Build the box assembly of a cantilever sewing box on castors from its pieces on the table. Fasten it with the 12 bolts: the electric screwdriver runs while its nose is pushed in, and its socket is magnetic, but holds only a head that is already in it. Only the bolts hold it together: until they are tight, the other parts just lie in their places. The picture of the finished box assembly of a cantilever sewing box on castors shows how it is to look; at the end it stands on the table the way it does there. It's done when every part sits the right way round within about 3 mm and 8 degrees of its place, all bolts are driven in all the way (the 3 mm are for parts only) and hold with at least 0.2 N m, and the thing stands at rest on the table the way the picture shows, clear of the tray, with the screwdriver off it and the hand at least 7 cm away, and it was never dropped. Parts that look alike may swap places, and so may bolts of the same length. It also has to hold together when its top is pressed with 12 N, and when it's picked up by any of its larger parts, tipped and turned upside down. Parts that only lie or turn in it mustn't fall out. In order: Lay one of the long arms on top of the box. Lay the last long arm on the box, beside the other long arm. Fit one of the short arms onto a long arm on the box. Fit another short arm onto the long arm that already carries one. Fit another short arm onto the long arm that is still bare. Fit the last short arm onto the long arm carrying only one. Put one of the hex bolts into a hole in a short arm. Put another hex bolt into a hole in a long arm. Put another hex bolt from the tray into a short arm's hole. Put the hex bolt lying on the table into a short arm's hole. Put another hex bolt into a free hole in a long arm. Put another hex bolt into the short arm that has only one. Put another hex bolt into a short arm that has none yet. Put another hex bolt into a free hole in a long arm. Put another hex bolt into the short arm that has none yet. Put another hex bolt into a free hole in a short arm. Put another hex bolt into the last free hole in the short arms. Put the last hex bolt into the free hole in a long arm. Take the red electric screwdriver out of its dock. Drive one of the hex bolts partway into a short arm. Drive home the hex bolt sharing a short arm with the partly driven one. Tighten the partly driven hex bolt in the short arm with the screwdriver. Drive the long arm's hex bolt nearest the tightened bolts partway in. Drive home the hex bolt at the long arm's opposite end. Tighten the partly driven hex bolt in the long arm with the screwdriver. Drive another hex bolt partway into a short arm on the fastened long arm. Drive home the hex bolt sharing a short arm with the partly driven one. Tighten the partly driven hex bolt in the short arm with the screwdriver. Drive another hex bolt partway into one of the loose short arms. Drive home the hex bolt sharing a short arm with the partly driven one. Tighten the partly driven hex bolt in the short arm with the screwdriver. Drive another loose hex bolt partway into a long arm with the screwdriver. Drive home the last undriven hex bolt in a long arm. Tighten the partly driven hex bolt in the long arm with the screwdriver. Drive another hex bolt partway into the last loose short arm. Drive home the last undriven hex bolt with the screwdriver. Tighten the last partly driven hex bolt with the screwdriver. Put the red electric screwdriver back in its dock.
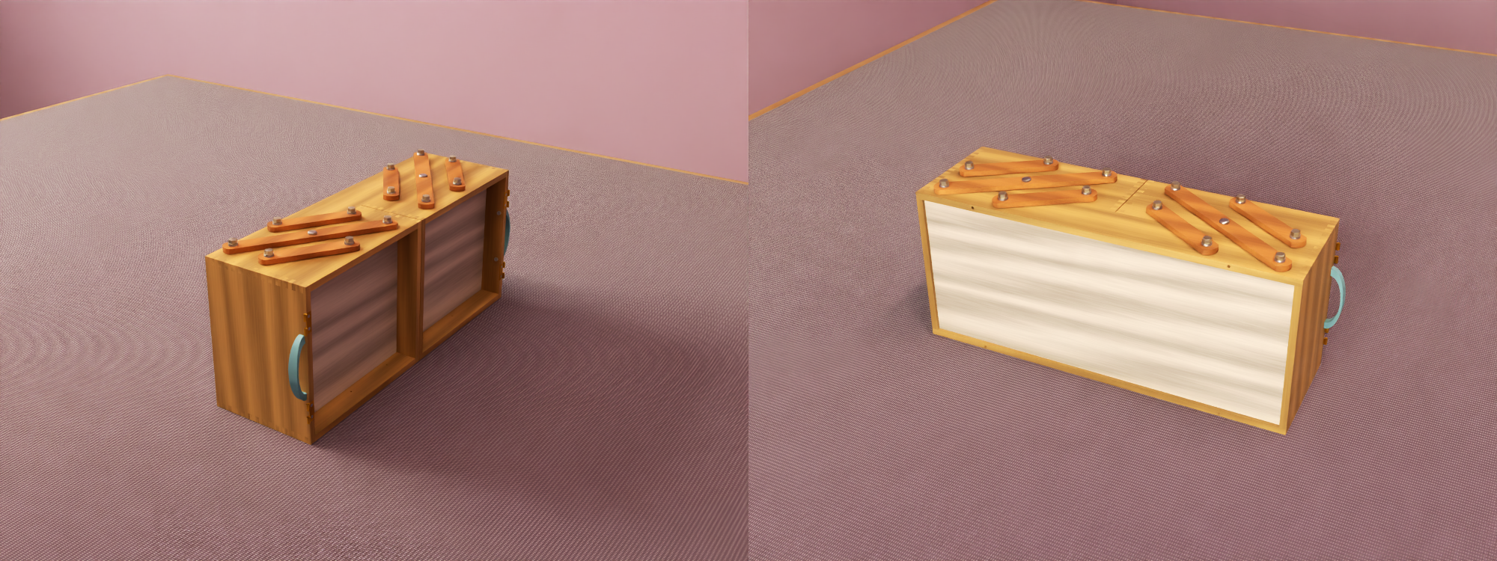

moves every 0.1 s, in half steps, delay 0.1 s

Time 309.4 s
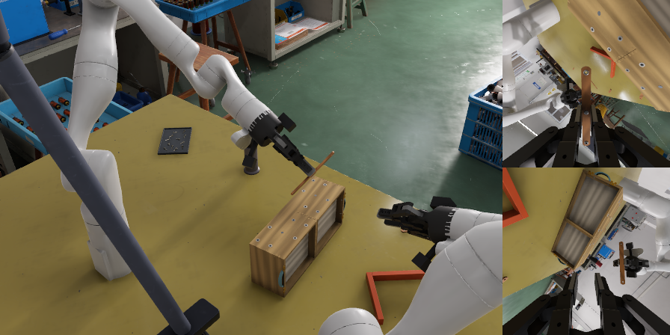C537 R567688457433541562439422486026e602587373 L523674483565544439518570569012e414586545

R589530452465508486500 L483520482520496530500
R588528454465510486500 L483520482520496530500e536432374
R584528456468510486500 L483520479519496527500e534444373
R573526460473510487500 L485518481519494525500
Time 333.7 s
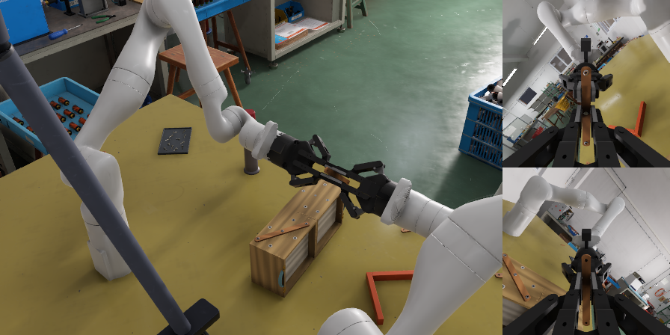C537 R537669471425500567547429553011e602593396 L537672479575500434453571447012e446603552

hold
hold
hold
R501500498 L499500502
R506500495 L494500505e489500504
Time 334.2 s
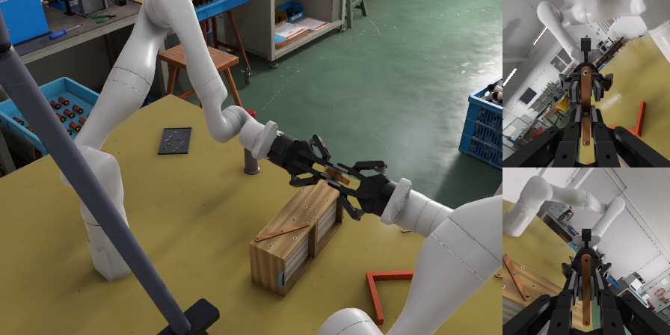C537 R537669471425500567547429553026e602593396 L537672479575500434453571447012e446603552

R516502489498500499500 L490502510502500504500
R531506483495500496500 L489504512505500506500
R546512480489500492500 L490506513510500510500
R562524482484500485500 L491510516518500516500
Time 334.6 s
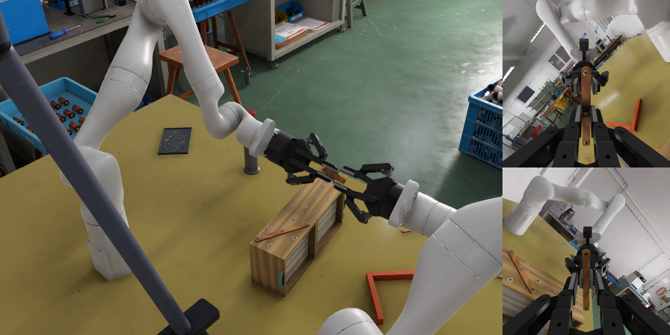C537 R542669468426503567546430554026e602592393 L535673481575504434451570448012e443601552

R571532486477500480500 L492514514521502521500
R578538489473502477500 L495516514523500525500
R580540491471500475500 L497518513525500527500
R580542493471500475500 L497516513529500527500
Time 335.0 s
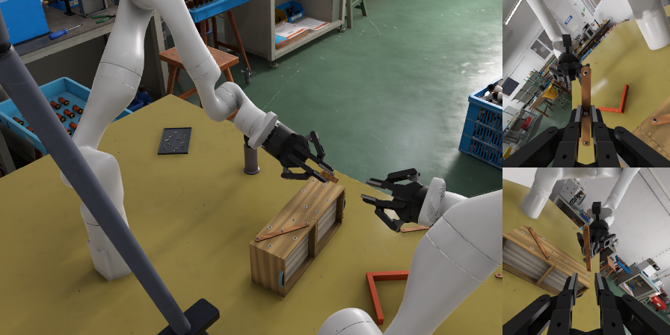C537 R557676465428524565537434565026e596585389 L534675484573525436440569459012e440588541

R582542495469502474500 L497518513529500527500
R580540493469502474500 L497518513529500527500
R582542492471502473500 L498518516528500529500e511448400
R583544493471502473500 L496516515528500529500e517456395
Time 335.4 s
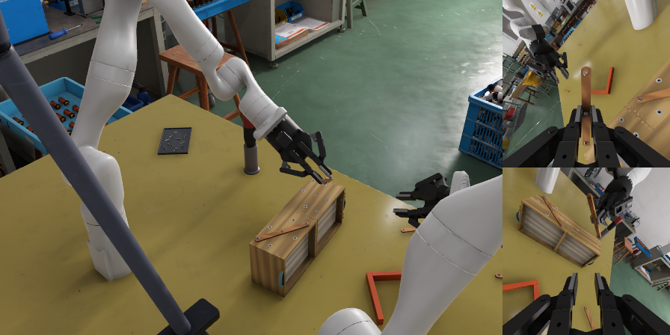C537 R574685463435550558527444578026e590580390 L533679486565550444427563472012e438575524

R583542493471502473500 L497514513527500528500e517464402
R580538491469502474500 L497514513527500528500e519474409
R580536491471504473500 L496514512527502528500e524482413
R580538493471504473500 L496514512527502528500
